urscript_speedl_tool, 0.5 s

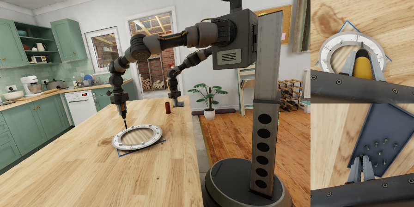R 133 425 1341, 2 100 -4, 91 0 42, 7. L -257 293 922, 0 100 -1, 64 1 77, 30. Base. Camera 440, -4 28 96, 99 15 0

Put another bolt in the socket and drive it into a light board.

speedl(in_tool([0.002, 0.000, 0.000, 0.01, 0.00, -0.01]), a=5) # right
rq_move(238) # right
speedl(in_tool([0.004, -0.001, 0.001, 0.00, 0.00, 0.00]), a=5) # left
rq_move(252) # left
set_base([0.000, 0.000, 0.000])
